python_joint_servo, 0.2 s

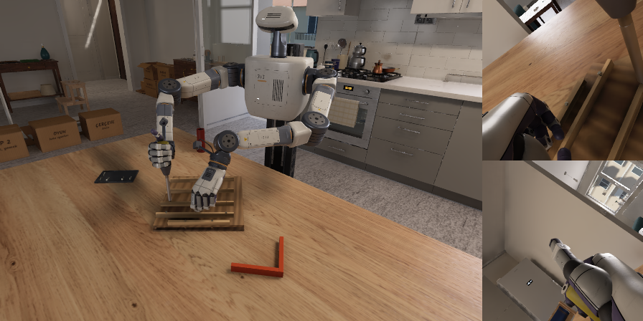R joints 82 29 -114 65 -91 -47 -88, 744 -67 237, 19 96 22, 94 -25 24, 0, tips 68 94 79, 22 46 86, 5 43 83, -11 41 79, -29 46 76. L joints 70 8 -74 57 40 -63 47, 730 12 44, 0 0 -100, -100 9 0, 3, tips 17 -34 107, 18 -60 108, 7 -43 74, -10 -40 66, -22 -39 59. Torso joints 613. Base. Camera 1347 425 564, -82 -38 -43, -43 90 1
right.servo_j([1.429, 0.511, -1.982, 1.134, -1.585, -0.823, -1.539])
right.gripper.move(0.000)
right.move_thumb(0.068, 0.094, 0.079)
right.move_index(0.022, 0.046, 0.086)
right.move_middle(0.005, 0.043, 0.083)
right.move_ring(-0.011, 0.041, 0.079)
right.move_little(-0.029, 0.046, 0.076)
left.servo_j([1.228, 0.140, -1.284, 0.993, 0.701, -1.101, 0.828])
left.gripper.move(0.003)
left.move_thumb(0.017, -0.034, 0.107)
left.move_index(0.018, -0.060, 0.108)
left.move_middle(0.007, -0.043, 0.074)
left.move_ring(-0.010, -0.040, 0.066)
left.move_little(-0.022, -0.039, 0.059)
torso.move(0.613)
base.move(0.000, 0.000, 0.000)

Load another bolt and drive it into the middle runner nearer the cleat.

right.servo_j([1.418, 0.505, -1.982, 1.121, -1.588, -0.834, -1.529])
right.move_thumb(0.065, 0.095, 0.081)
right.move_index(0.022, 0.045, 0.081)
right.move_middle(0.005, 0.043, 0.077)
right.move_ring(-0.011, 0.041, 0.074)
right.move_little(-0.029, 0.045, 0.074)
left.servo_j([1.229, 0.138, -1.283, 0.987, 0.703, -1.099, 0.825])
left.move_index(0.018, -0.061, 0.108)
left.move_middle(0.006, -0.044, 0.074)
